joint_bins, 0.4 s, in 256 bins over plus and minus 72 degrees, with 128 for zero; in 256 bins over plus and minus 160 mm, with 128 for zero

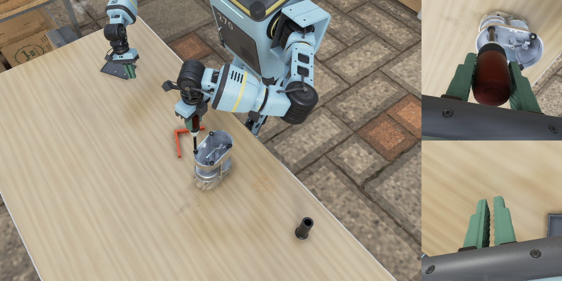R joints 79 58 -85 98 -89 61 -3, 453 -268 89, 1 37 -93, 61 -74 -29, 7. L joints 114 49 -83 97 97 -103 -27, 490 283 363, 0 0 -100, -97 -25 0, 37. Torso joints 481. Base. Camera 878 887 1327, -33 -44 -83, -80 60 0

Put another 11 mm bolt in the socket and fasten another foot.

131 132 117 125 107 136 159 20 128 128 128 128 128 128 128 62 128 128 128 128
